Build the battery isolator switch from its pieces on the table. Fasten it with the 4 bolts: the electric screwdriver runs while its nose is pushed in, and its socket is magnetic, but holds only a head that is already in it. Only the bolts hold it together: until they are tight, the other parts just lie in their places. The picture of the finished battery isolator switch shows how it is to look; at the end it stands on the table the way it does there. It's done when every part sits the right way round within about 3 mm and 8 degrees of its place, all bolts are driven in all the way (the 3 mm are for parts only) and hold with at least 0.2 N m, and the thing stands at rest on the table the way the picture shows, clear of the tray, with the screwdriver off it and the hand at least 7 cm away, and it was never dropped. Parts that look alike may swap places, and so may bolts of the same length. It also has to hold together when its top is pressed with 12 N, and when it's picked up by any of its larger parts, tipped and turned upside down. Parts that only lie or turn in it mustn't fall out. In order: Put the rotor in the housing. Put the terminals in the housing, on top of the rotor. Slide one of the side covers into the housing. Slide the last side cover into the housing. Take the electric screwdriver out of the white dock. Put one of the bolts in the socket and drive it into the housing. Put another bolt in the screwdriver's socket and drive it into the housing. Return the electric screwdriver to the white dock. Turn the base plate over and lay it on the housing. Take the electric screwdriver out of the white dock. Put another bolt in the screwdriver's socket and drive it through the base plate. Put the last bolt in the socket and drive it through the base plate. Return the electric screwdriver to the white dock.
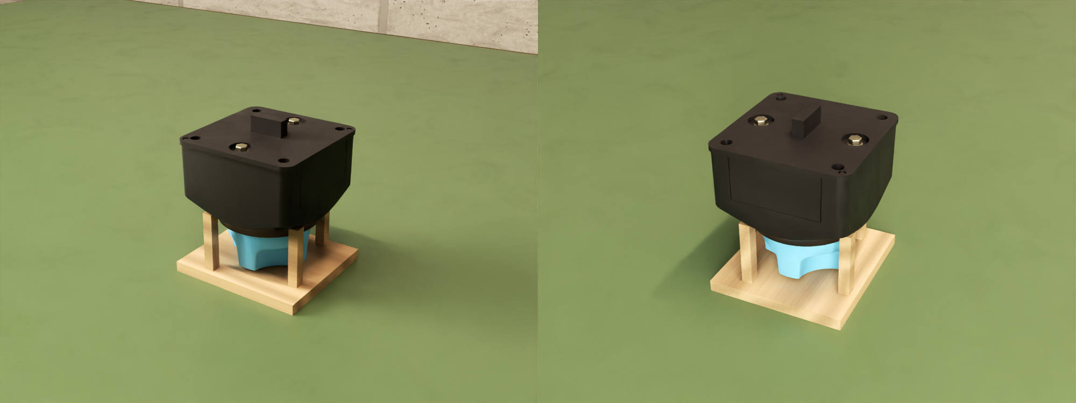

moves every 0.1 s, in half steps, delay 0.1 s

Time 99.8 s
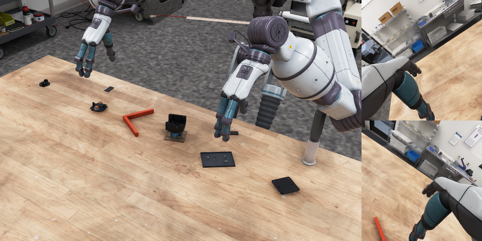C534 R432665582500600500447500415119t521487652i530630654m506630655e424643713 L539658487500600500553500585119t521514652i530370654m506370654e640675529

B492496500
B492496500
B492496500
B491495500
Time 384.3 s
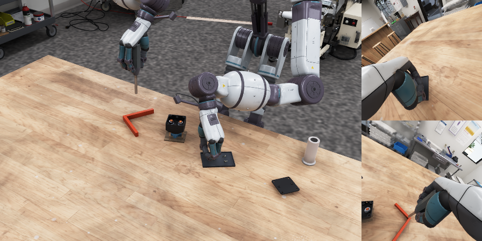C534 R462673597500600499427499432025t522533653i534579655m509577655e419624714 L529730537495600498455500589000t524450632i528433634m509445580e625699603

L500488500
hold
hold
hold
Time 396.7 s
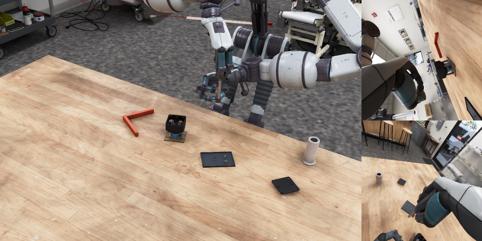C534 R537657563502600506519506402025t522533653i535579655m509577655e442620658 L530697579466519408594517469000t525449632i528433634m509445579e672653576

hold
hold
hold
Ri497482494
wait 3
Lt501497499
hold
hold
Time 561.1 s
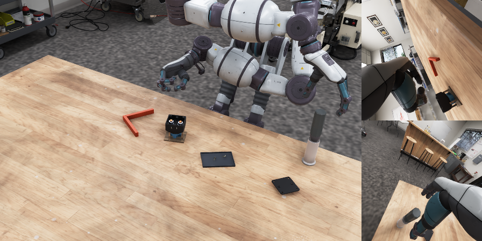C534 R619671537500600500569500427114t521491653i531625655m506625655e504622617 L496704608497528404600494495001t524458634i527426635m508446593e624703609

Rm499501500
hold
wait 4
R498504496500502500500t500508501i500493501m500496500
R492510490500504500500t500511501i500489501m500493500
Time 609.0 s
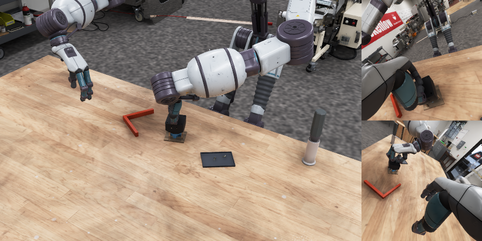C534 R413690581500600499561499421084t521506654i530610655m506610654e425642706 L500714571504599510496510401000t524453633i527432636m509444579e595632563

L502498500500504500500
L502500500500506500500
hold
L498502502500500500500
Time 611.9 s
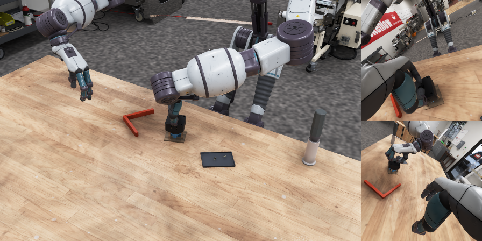C534 R413690581500600499561499421084t521506654i530610655m506610654e425642706 L500714571504599510495510401005t524460633i526424636m509446592e595632563

L500496500i500499500m500500501e500490498
L500490500
L498478500
L496470504
L490464508
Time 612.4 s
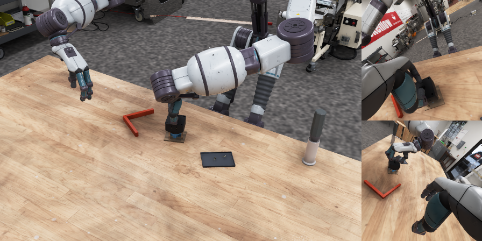C534 R413690581500600499561499421084t521506654i530610655m506610654e425642706 L500712571504599509495510401006t524461633i526423636m509446593e595630562

L486466514
L486472514
L488480510
L494490506
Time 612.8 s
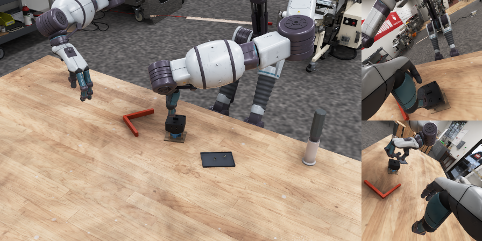C534 R413690581500600499561499421084t521506654i530610655m506610654e425642706 L498706573503600509495510401006t524461633i526423636m509446593e594628562

Le496492498
L500500500
hold
hold
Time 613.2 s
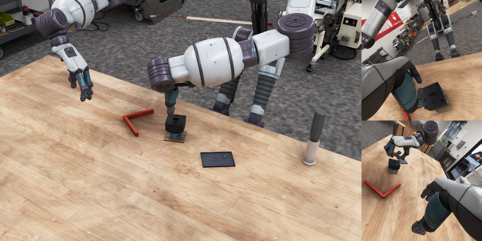C534 R413690581500600499562499421084t521506654i530610655m506610654e425642706 L497704574504599509495510401006t524461633i526423636m509446593e594626562

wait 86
Rt500499500i500502500
Rt500494500i501507500m501504500
Rt500487500i503510501m502511501
Rt500483498i504516499m503517500
Rt500486498i503509499m503516500
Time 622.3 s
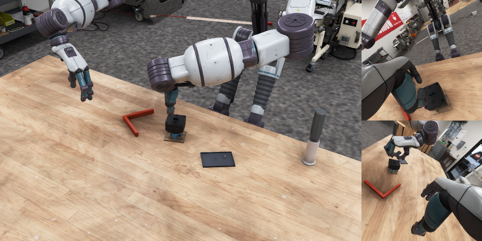C534 R413690581500600499561499421096t521500654i531617655m506614655e425642706 L497704574504599510495510401006t524461633i526423636m509446593e594626562

Ri501508498
hold
Ri500503499
hold
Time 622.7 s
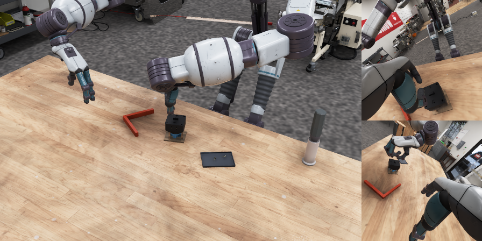C534 R413690581500600499561499421119t521486652i533630654m509630655e425642706 L497704574504599510495510401006t524461633i526423636m509446593e594626562

hold
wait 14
R502500500t500502501i500495501m500498500 L500498500
R510500498t500505501i500491501m500495499 L502494498
R524498495500498500500t500508502i500489501m500492500 L506486494500498500500
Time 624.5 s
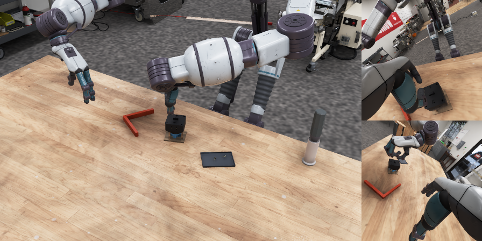C534 R413690581500600499561499421119t521486652i533630654m509630655e425642706 L497704574504599510495510401006t524461633i526423636m509446593e594626562

R546496489t500511501i500490500m500490500 L514478484500492500500
R568492485500496500500t500512501i500490500m500489500e502500496 L523472469498486500500
R586492478500496500500i500490500m500489500 L539464451498478500500
R595488474500494500500i500489500m500489500 L551456437498472500500
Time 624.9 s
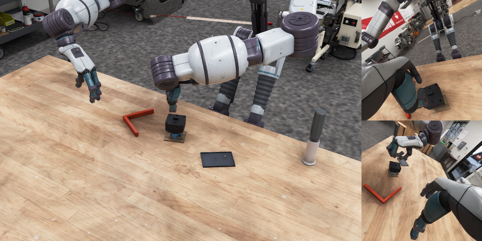C534 R421690580500600500563499422099t521497654i533614655m509619655e425643706 L499700571503600509500509400006t524461633i526423636m509446593e598624560

R602492476502494500500t500502498i500490500m500489500 L562458427498468498500e584472480
R604490476500494500500t500505499i500496500m500489500e506506480 L564460421498466498500
R606490476500494500500t500508500i500497500m500495500 L564460419498464500500
R608490476t500510500m500497500 L564462423498464500500
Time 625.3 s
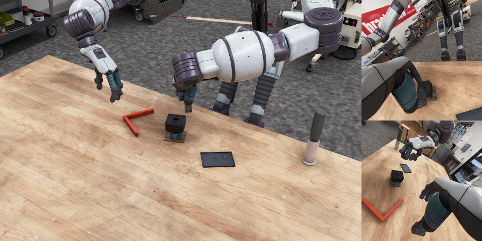C534 R439688575500600500565500424082t521503654i533603655m509606654e427644703 L509692559502600508519507402006t524461633i526423636m509446593e614619557

R610492476500496498500t500501500i500498500m500499500 L564464425498466500500e578476496
R610490476500494498500t500502500i500496500m500496500 L560464427498468500500
R604486476500494500500t500502500 L560460425498466500500
R600490478500494500500e515502458 L564464425498466498500e568478503
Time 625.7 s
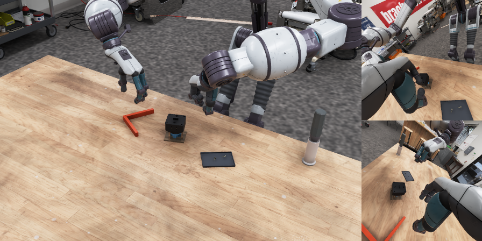C534 R464685569500600500568500427071t521510654i533601655m509601655e429646696 L523683541500600506545506411006t524461633i526423636m509446593e631614556

R600490476500494500500t500504500 L566462419498464498500
R602488476500494498500t500502500i500503500m500502500 L562462419496466498500
R608490476500494498500 L560466425496466500500e556480507
R608490476 L560468429496468500500
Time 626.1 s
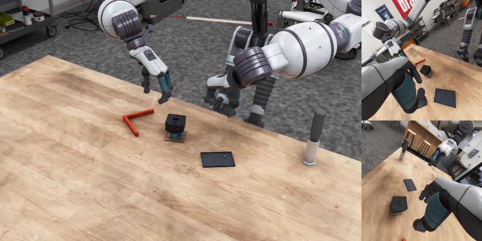C534 R485683565499600500571501430065t521514654i533599655m509599655e433647686 L537675524500600505566504425006t524461633i526423636m509446593e644610557

R608488476500496500500e531500441 L562464429498466500500
R606486476500494500500 L562460425498466500500
R602488476500494500500 L562460421496464498500e540476509
R600492478500494500500 L560464419496464498500
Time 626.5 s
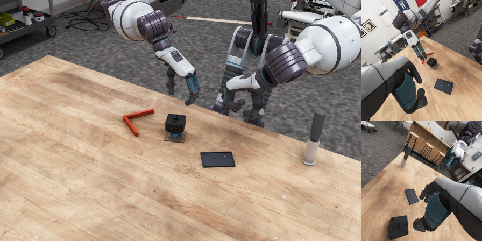C534 R507681559499600501574501432067t521514654i533601655m509601655e440647674 L549668509499600504582503443006t524461633i526423636m509446593e654606559

R602490478500494500500 L560460419496464498500
R608488478e545496439 L564462421496466498500e528478509
R610488476500496500500 L557466433496470500500
R609484474500494500500 L543472447496476500500
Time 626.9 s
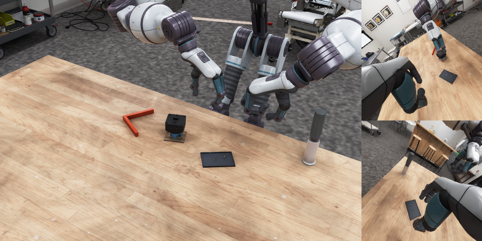C534 R528679555499600501576501435067t521514654i533601655m509601655e449648662 L562660492500600502594501466006t524461633i526423636m509446593e660602560

R605490474500494498500 L529484465498484500500
R601490474498494498500 L517490476498490498500
R597492474498496500500e557492445 L510496488
R598490476500496500500 L502498496498498500500
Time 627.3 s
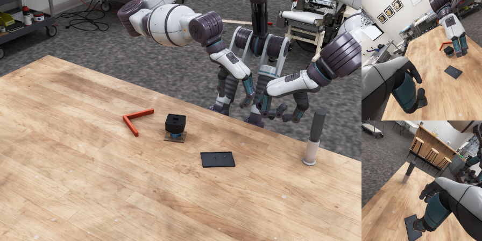C534 R551677549500600502579501438067t521514654i533601655m509601655e461648649 L570656484500600501598500479006t524461633i526423636m509446593e663601561

R602488476500494500500
R608492476500494500500
R609490474498494500500
R609492474498496500500e575478448
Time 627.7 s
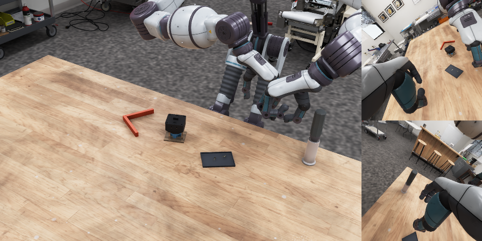C534 R569675545499600502581502441067t521514654i533601655m509601655e475645637 L570656483500600500598500480006t524461633i526423636m509446593e663601561

R607488474498496500500e563444445
R608486476500494500500e555412443
R604488476500494498500e555398447
R598492476498496498500e559404455
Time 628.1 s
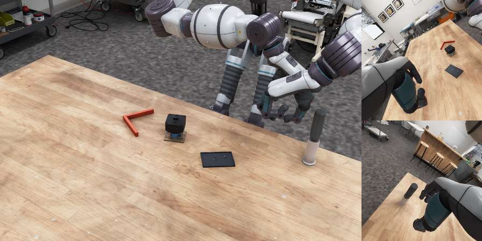C534 R594672539498600502583503444067t521514654i533601655m509601655e489635625 L570656483500600500598500480006t524461633i526423636m509446593e663601561

R588492478498496498500e563436465
R576494484
R554494489500498498500
R534494491498498500500
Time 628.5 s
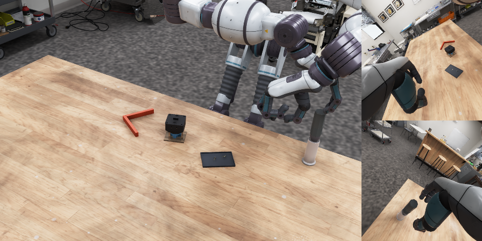C534 R611671535499600503585502447067t521514654i533601655m509601655e503621617 L570656483500600500598500480006t524461633i526423636m509446593e663601561

R514498498
hold
R498500500
hold
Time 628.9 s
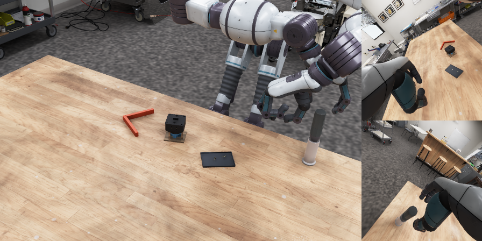C534 R618670534499600502585502448067t521514654i533601655m509601655e507621616 L570656483500600500598500480006t524461633i526423636m509446593e663601561

hold
hold
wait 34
R502504506500502498500
R504512510500504498500
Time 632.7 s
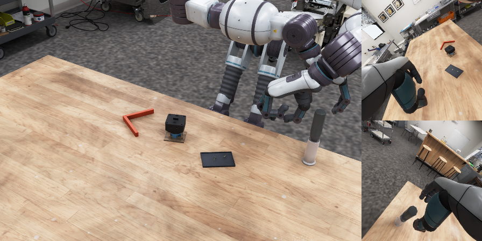C534 R617670534499600502585502447067t521514654i533601655m509601655e507621616 L570656483500600500598500480006t524461633i526423636m509446593e663601561

R506526514498506498500
R506536516496506498500
R504550512498506498500e492522508
R502562506
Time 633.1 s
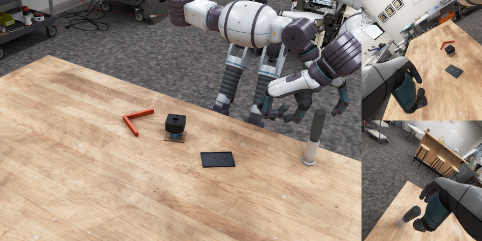C534 R618674536500600501583500445067t521514654i533601655m509601655e505624617 L570656483500600500598500480006t524461633i526423636m509446593e663601561

R502570502
R504574502
R502568500e506532506
R502560500
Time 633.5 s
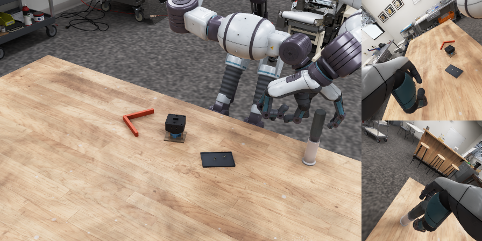C534 R619689537501600501582500443067t521514654i533601655m509601655e506631618 L570656483500600500598500480006t524461633i526423636m509446593e663601561

R502552500
R502542500
R500528498
R500520498
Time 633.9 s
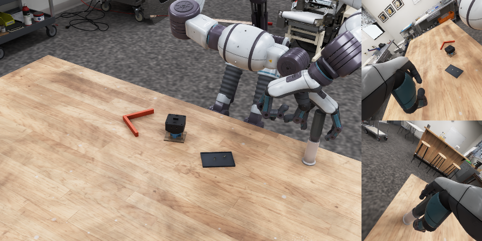C534 R619700537501600501582500443067t521514654i533601655m509601655e507637619 L570656483500600500598500480006t524461633i526423636m509446593e663601561

R500512500
R500508500
hold
hold
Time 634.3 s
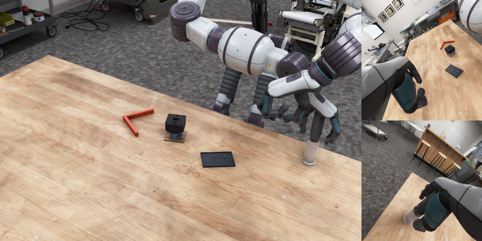C534 R619703537501600500582500443067t521514654i533601655m509601655e508638620 L570656483500600500598500480006t524461633i526423636m509446593e663600561

hold
Rt500504500i500496500m500496500
Rt500505500i500495500m500495500
Rm500495500
Rt500504500i500495500m500495500
